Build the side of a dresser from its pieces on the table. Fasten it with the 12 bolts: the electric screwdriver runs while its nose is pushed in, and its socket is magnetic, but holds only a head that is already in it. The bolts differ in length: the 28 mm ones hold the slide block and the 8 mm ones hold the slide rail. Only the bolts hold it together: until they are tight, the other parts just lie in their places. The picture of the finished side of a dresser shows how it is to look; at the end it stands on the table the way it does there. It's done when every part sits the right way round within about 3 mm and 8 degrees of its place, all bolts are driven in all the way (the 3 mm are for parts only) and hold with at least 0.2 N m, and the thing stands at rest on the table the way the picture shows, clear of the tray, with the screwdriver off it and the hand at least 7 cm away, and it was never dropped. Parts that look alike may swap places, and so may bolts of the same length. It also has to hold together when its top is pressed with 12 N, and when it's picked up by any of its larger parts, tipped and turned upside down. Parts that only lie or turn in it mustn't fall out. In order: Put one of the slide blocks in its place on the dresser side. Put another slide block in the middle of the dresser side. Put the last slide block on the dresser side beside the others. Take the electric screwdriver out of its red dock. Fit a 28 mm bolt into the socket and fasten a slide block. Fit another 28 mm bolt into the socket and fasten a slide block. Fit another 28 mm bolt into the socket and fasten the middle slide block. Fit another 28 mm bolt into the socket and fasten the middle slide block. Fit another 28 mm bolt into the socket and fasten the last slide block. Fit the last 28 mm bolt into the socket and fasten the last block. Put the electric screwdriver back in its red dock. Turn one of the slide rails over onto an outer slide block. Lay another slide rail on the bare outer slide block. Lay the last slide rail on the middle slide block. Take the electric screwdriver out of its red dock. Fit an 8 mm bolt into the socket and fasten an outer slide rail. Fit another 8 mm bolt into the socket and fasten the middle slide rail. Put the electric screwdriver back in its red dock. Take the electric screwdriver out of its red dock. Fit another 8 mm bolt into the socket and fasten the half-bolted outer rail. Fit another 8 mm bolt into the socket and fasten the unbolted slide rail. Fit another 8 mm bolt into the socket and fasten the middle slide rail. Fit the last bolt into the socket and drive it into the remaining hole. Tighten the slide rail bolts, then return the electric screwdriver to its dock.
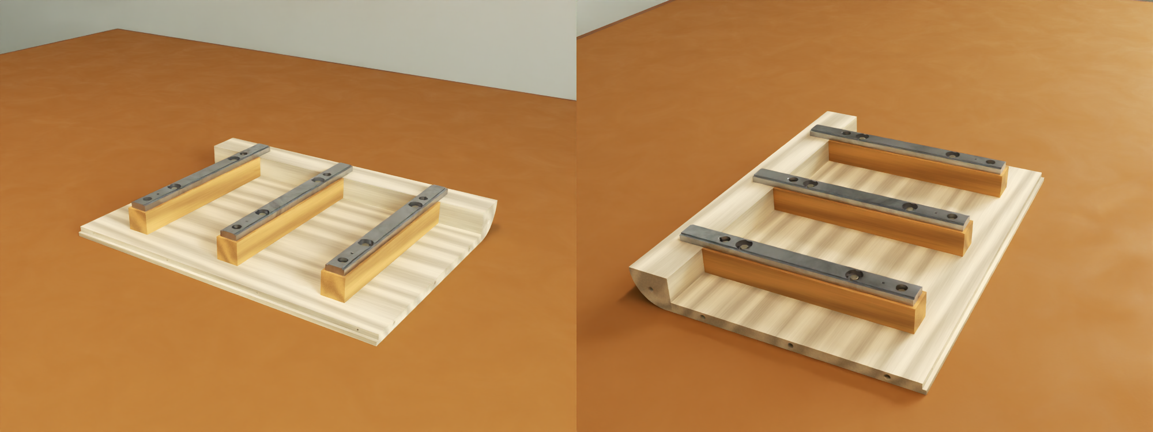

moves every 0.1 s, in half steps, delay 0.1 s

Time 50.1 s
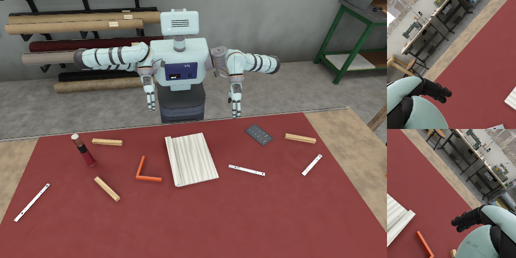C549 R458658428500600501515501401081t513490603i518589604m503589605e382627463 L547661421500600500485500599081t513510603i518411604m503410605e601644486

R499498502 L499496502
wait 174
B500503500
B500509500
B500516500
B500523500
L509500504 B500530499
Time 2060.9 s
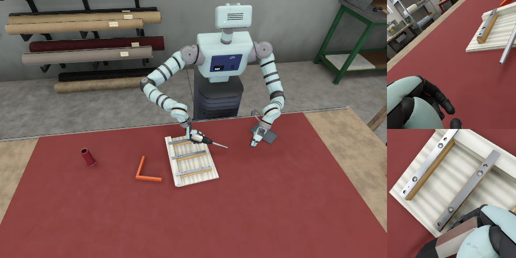C549 R516722426590544495457586471026t511519604i518559605m503557605e439684493 L584731427480598507537501593002t515472590i515449592m505463562e637713506

L516486514498536495500
L518484513497536497500
L518484515497536497500
L519486515497536497500
L520486514497536497500
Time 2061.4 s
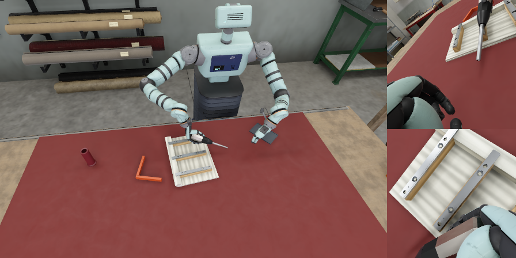C549 R516722426590544495457586471026t511519604i518559605m503557605e439684493 L589728430488599510566500575002t515472590i515449592m505463562e641708504

L520486514495534496500
L518486515495534496500
L517486516497536497500
L517486516496536498500
L517488516495536498500
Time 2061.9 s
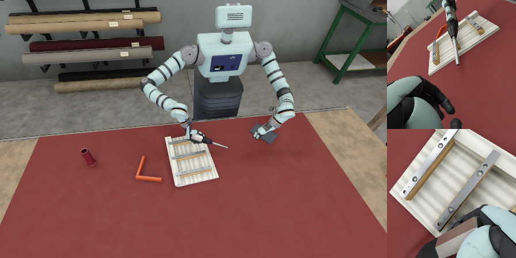C549 R516722426590544495457586471026t511519604i518559605m503557605e439684493 L594725434495599510587500548002t515472590i515449592m505463562e644704502

L518488515495536498500e493490490
L516488514495536498500
Rt504523493 L516486514495534498500
L518486515494534499500
L518488515496536500500
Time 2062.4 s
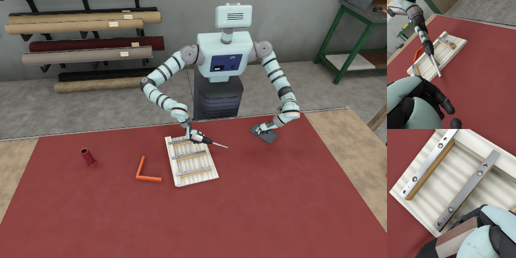C549 R516722426590544495457585471026t511519604i518559605m503557605e439684493 L599722437499600505599500516002t515472590i515449592m505463562e645701501

Rt503523493 L518488515496534500500
L518486513494532499500
Rt502523493 L517488512496528500500
L511490509498520499500
L506492507498512499500
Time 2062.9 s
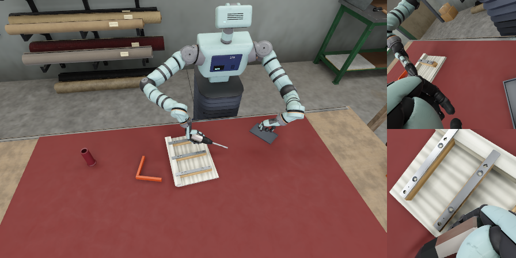C549 R516722426590544495457586471026t512519604i517559605m503557605e439684493 L604720440500600500599500485002t515472590i515449592m505463562e646697499

hold
hold
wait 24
Rt502523493
hold
hold
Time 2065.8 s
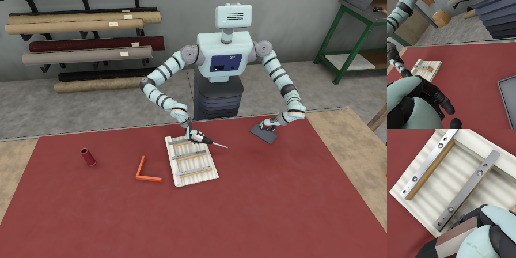C549 R516722426590544495457585471026t511519604i517559605m503557605e439684493 L604719440500600499598500480002t515472590i515449592m505463562e646696499

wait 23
Rt503523493
hold
hold
hold
hold
hold
hold
L502496505
L503500512503504499500
L504506520507506499500
L509514533512510499500
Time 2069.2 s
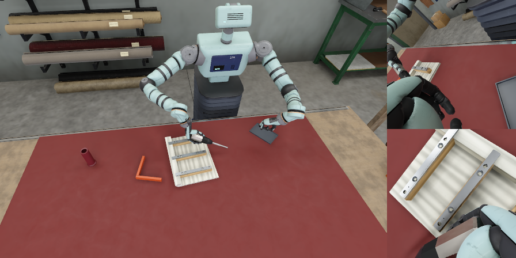C549 R516722426590544495457586471026t511519604i517559605m503557605e439684493 L605720442501600501598499478002t515472590i515449592m505463562e647696499

L516522547515514496500
L518524557518518495500
L521524560522520495500
L519526559520520494500
L517526556519518493500
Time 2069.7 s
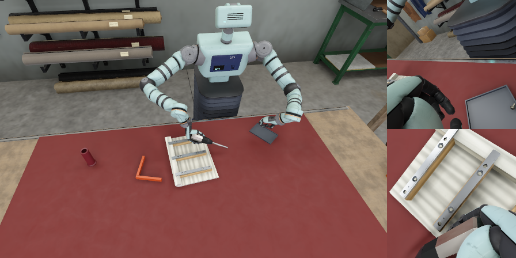C549 R516722426590544495457586471026t511519604i517559605m503557605e439684493 L609726455506598516593500463002t515472590i515449592m505463562e652696503

L514520542516514494500
L510512526511510496500
Ri500481493 L505504513
hold
Rm500492497
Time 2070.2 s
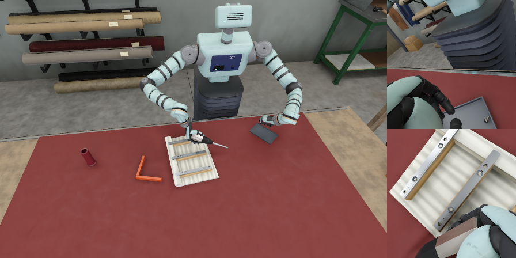C549 R516722426590544495457585471026t511519604i519558605m503557605e439684493 L612731463512596524589500455002t515471590i515449592m505463562e655696505

Ri498482494 L501496503
hold
Rt504523493
hold
hold
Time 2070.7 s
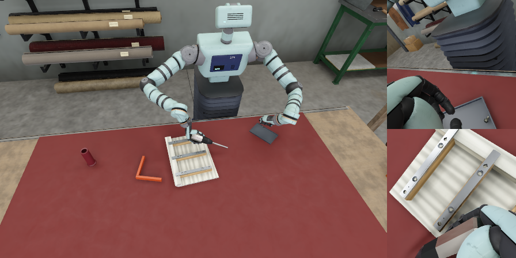C549 R516722426590544495457585471026t511519604i518558605m503557605e439684493 L612731463512596525589500455002t515471590i515449592m505463562e655696505

hold
Rm501493497
hold
hold
hold
hold
hold
hold
hold
hold
hold
hold
hold
hold
hold
hold
hold
hold
hold
hold
Ri499481493
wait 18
Lt500502503i499497504m500500503
Lt500512510i498486511m499498516
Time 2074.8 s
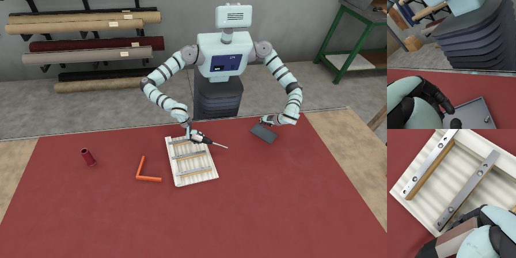C549 R516722426590544495457585471026t511519604i519558605m503557605e439684493 L612731463512596525589500455003t515472590i515449592m505463562e655696505

Lt500526514i500473513m498480535
Lt499533510i503467507m499460537
Lt499526503i502478501m499450525
Lt498514499i503489498m500468509
Lt499507498m500482501
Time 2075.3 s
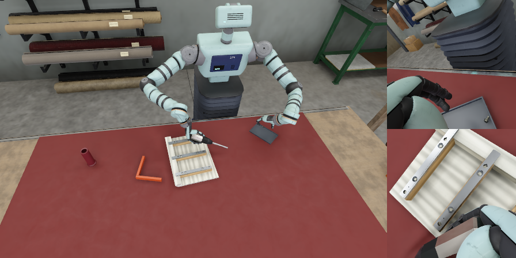C549 R516722426590544495457585471026t511519604i519558605m503557605e439684493 L612731463512596525589500455076t514506604i516413605m503421605e655696505

hold
Li501499500
Lt500501500m500498500
L505498504496500500500
L509500504491500500500
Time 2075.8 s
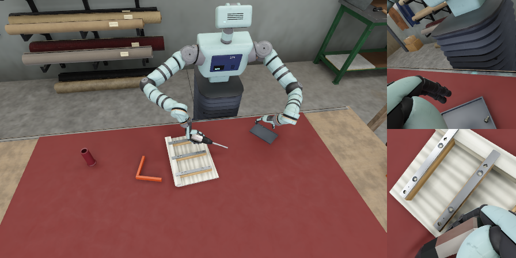C549 R516722426590544495457586471026t511519604i519558605m503557605e439684493 L612731463512596524589500455081t513511603i518410604m503411605e655696505

L515502505485500500500
L524504506477500498500
L528506506470502499500
L532508506466502498500
L532508506466504498500
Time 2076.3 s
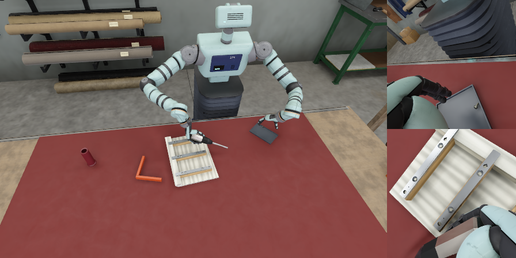C549 R516722426590544495457586471026t511519604i519558605m503556605e439684493 L618733463512599503589490455081t513511603i518411604m503410605e659700512

Rt504523493 L532508506468504499500
L530510507470504498500
L525512507475504497500e492538536
L517514506483504499500
L509516504492502499500
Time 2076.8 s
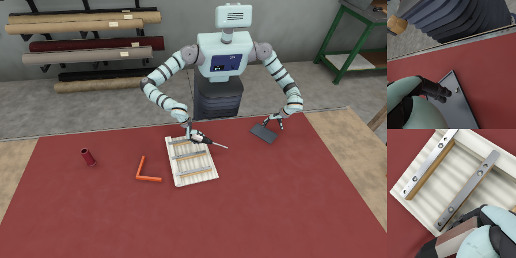C549 R516722426590544495457585471026t512519604i519558605m503556605e439684493 L626736463513596476587477457081t513511603i518411604m503410605e662710524

L503512503
L501506503
L499502502
hold
hold
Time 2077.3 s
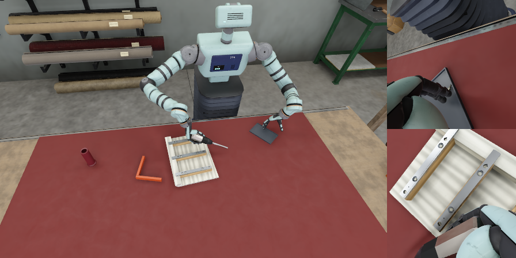C549 R516722426590544495457585471026t512519604i519558605m503556605e439684493 L627739463514596474587476457081t513511603i518411604m503410605e660714527

hold
Rt503523493
hold
hold
Rm501493498
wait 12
L501498503
hold
L501500503
L501502503
L502502501
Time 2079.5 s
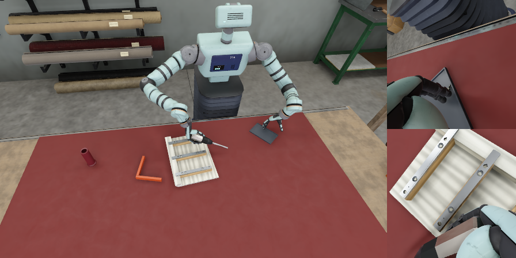C549 R516722426590544495457585471026t512519604i519558605m504557605e439684493 L627740463514596474587476457081t513511603i518411604m503410605e660714527

L502502501
L502502501
L504500502
hold
hold
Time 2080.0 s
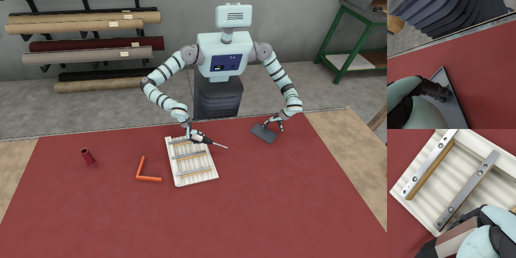C549 R516722426590544495457585471026t512519604i519558605m504557605e439684493 L627741463514596474587476457081t513511603i518411604m503410605e660714527

hold
Lm500501500
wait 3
L499498502
hold
L498498504
L498498505
L496498505
L494498504m501499500
L494498504
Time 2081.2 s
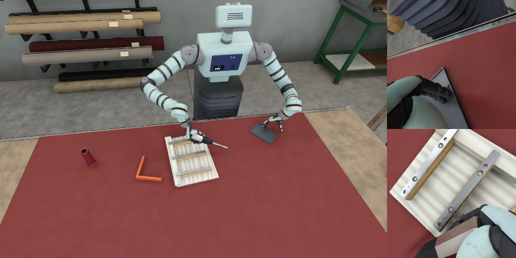C549 R516722426590544495457585471026t512519604i519558605m504557605e439684493 L626741463514596474587476457081t513511603i518411604m503412605e660714527

L494498504m501498500
L494498504
L495496502m500497499
L495496502
L495498502
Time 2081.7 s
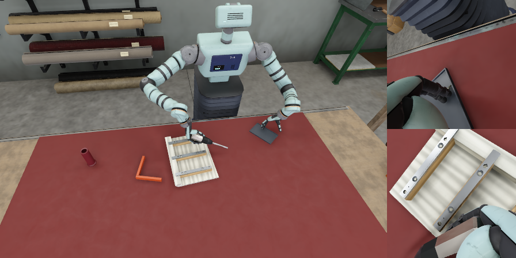C549 R516722426590544495457585471026t512519604i519558605m504557605e439684493 L625741464514596474587476457081t513511603i518411604m504410605e659715527

L496498500m499500500
Rm500492497 L496498500m499501501
hold
hold
L499498502
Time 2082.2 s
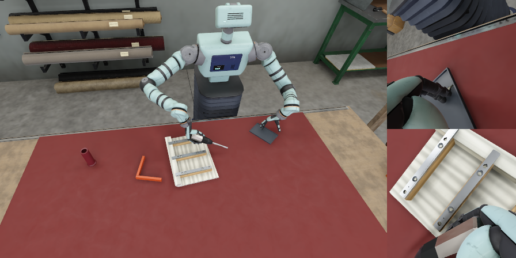C549 R516722426590544495457585471026t512519604i519558605m503556605e439684493 L624741464514596474587476457081t513510603i518411604m503411605e659715526

hold
hold
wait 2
Lm500499500
L501496503
L499492502
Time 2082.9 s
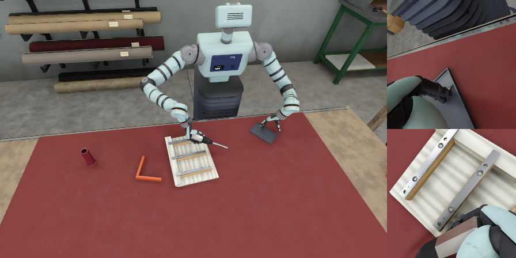C549 R516722426590544495457585471026t512519604i519558605m503556605e439684493 L624741464514596474587476457081t513510603i518411604m503411605e659715526

L497486501500496500500
L497482503501492498500
L487476505503486497500e500492489
L475470506507480499500
L469468506508476497500
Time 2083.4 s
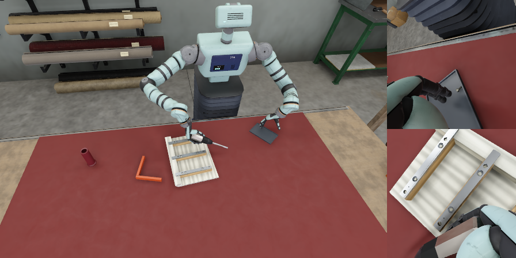C549 R516722426590544495457585471026t512519604i519558605m503556605e439684493 L621737464517596477590476464081t513510603i518411604m503410605e660713525

L469470506508474497500
L476478505507480499500
L485484504504488500500
L492490503502494501500
hold
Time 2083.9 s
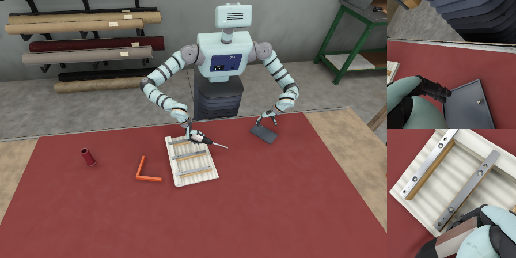C549 R516722426590544495457585471026t512519604i519558605m503556605e439684493 L615731465522597487594475478081t513510603i518411604m503410605e661708521

hold
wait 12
Ri498480493
hold
hold
Ri499481493
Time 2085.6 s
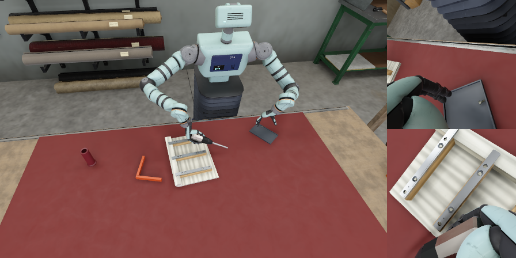C549 R516722426590544495457585471026t512519605i518558605m503556605e439684493 L615731465522597487595476479081t513510603i518411604m503410605e661708521

hold
hold
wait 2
Rt502523493
hold
hold
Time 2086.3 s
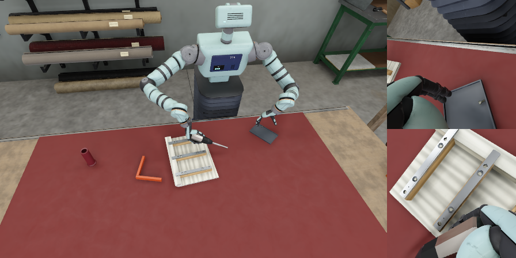C549 R516722426590544495457585471026t512519605i517558605m503556605e439684493 L615731465522597487595476479081t513510603i518411604m503410605e661708521

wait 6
Rt502523493
hold
hold
hold
hold
hold
Rt502523493
hold
Rm501492497
hold
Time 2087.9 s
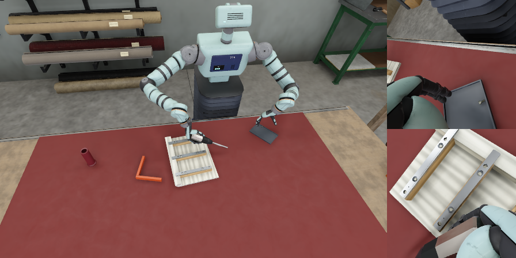C549 R516722426590544495457585471026t511519604i517558605m503556605e439684493 L615731465522597487595476479081t513510603i518411604m503410605e661708521

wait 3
Rt502523493
hold
R501490503
R498472504
R498454505
R499446506
R501450503
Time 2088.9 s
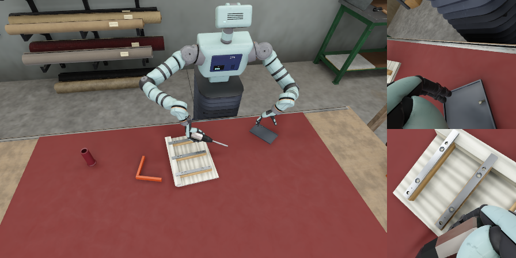C549 R516717426590544495457585471026t511519604i517558605m503556605e439681493 L615731465522597487595476479081t513510603i518411604m503410605e661708521

R501470503
R501486503
R501494503
hold
hold
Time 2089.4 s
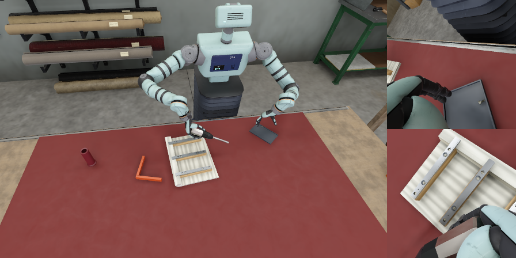C549 R516711427590544495457585471026t511519604i517558605m503556605e438678493 L615731465522597487595476479081t513510603i518411604m503410605e661708521

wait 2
L501494503
L499482502
L498468504
L498460504e507478485
L500460504
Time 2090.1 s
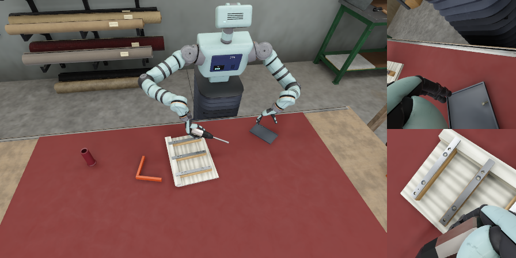C549 R516711427590544495457585471026t511519604i517558605m503556605e438678493 L614727465522597487595475479081t513510603i518411604m503410605e662706520

L503474503
L501490503
hold
hold
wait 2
B491500500
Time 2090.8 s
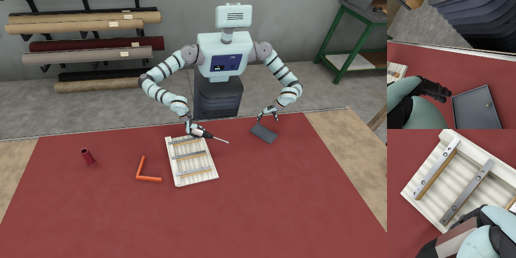C549 R516711427590544495457585471026t511519604i517558605m503556605e438678493 L614723465522597487595476479081t513510603i518411604m503410605e663703518

B476499501
B464498502
B460498502
B466499501
B480499501
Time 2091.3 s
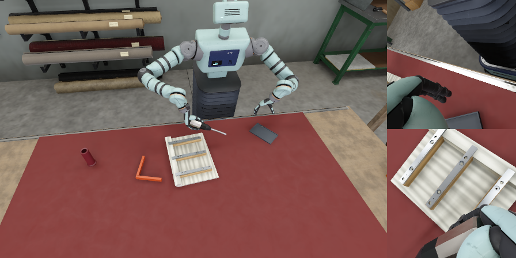C549 R513710443590544495457585470026t511519604i517558605m503556605e435677506 L612722482522597486595475479081t513510603i518411604m503410605e661702532

hold
hold
hold
hold
hold
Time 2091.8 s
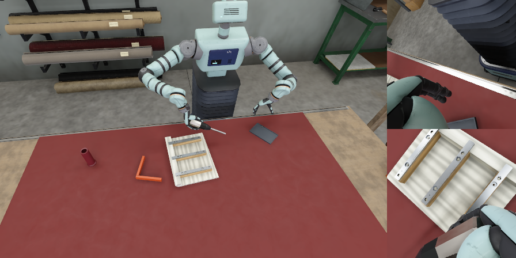C549 R514712443590544496457586472026t511519604i517558605m503556605e436678510 L612724483522597488595476479081t513510603i518411604m503410605e660703537

hold
hold
hold
hold
hold
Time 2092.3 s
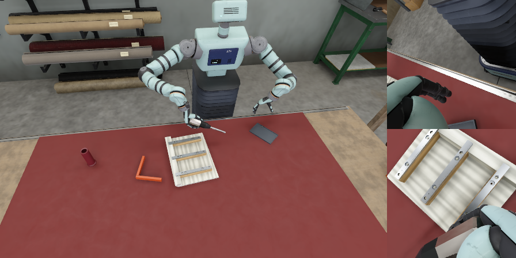C549 R513711444590544496457586471026t511519604i517558605m503556605e435678510 L612723484522597487595476479081t513510603i518411604m503410605e660703537

hold
Lm500503500
Li498500500m500520498
Li496500500m500543484
Li496500500m501545467
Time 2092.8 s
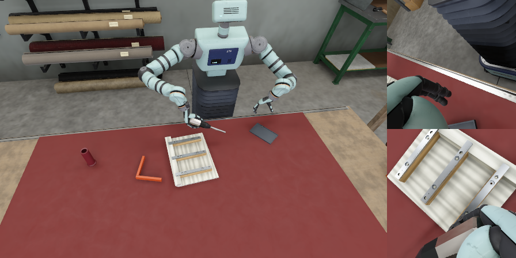C549 R513711445590544496457585471026t511519604i517558605m503556605e435678510 L612723484522597487595476479081t513510603i517411604m503423605e660703537

Li497500500m502531464
hold
hold
Lm500501494
hold
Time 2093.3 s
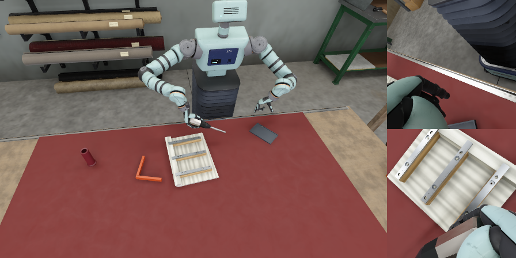C549 R513711445590544496457585471026t511519604i517558605m503556605e435678510 L612723484522597487595476479061t513511603i513411604m505463567e660703537

Lm500500497
hold
R502496501 Lt500498501i500502501
R508498493500496500500 L501498503500496500500t500492501i500507501
R517500481500488500500 L500498500502490501500t500490499i500511497
R535500465500480500500 L501500498502482501500t500488494i500512492
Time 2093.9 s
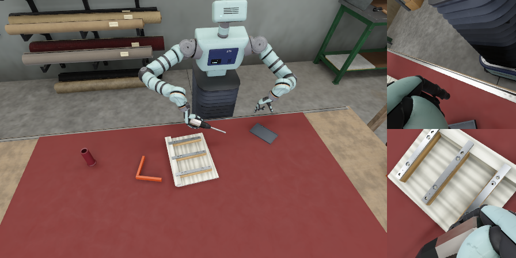C549 R514711444590544497457585470026t511519604i517558605m503556605e436678509 L612723484522597487595476480058t513509604i513414605m505463563e660703537

R553500451500472500500 L503500497504474502500i500509489
R562506445500468500500 L503500499505468504500i500509488
R565516444498468499500 L501498498503464503500t496502492i500510493
R563526447498470499500 L503498499503464503500i501510497e499510508
R560534455498474499500 L504498502505464504500t499501488i501510500
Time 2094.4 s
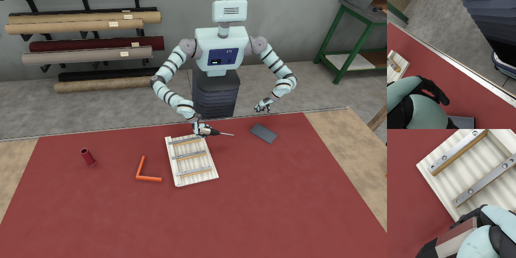C549 R527714431588543521467586461026t511519604i517558605m503556605e456683495 L612724483522597496597478504031t514492604i513433592m505463563e661703539

R543532469497482501500 L502500501505464504500t500493492i501512500
R525522483497490501500 L503498499502464505500t501489495i501511500
R510510493 L503498499502464505500t501490497i501506499
R503500499 L503498499503464503500t501490499i500504500e498510510
L502498501502466505500t501491500
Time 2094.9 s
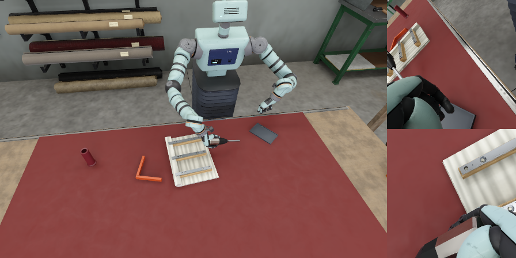C549 R537722423583543535473586456026t511519604i517558605m503556605e476684488 L612724482517598507591481537016t514484591i515448592m505464563e662705542

R498494504500500500500 L502500501502466505500t501491500i500501500
R498496504 L503500499502464505500t500500499i500502499
L503498499500464504500t500501499i501504498m500500498
L503498499500464504500t500499498i501506497m500500497
L503498499500464504500e498512510
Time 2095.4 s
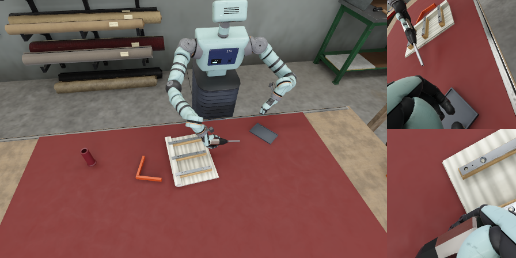C549 R537723423583544534473586456026t511519604i517558605m503556605e476684488 L613725482509599514574484565007t514477590i515451591m505464562e663706546

L504500500499464506500t500496499m500500497
L504500502499466506500m500500497
L504498502499466506500t500497500
L504498502499464506500t500498502i499494503m500500504
Rt503523494 L503500499499464506500i499494503m500500505
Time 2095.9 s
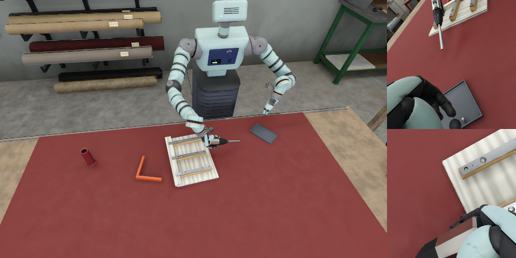C549 R537723423583544534473586456026t511519604i517558605m503556605e476684488 L614725481498599515549488586000t514472589i516455589m505464557e664708550

L503500499498464504500t500500501e493514506
L502498501498466504500
L502498501498466505500
Rt504523493 L502498501498464505500
L501500503496464505500
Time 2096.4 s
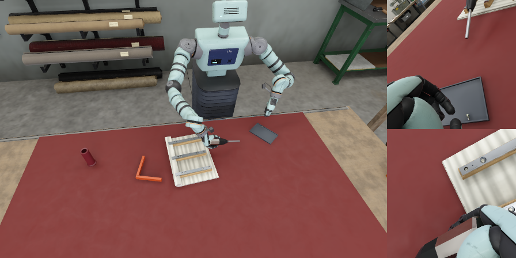C549 R537723423583544534473586456026t511519605i517558605m503556605e476684488 L614726480488599512518490598002t514472590i515450592m505464562e664710553

L501500503496466505500
Rt503523493 L501500503496466505500
L502500501497464503500e487516501
L502500501497464503500
L500498500496466505500
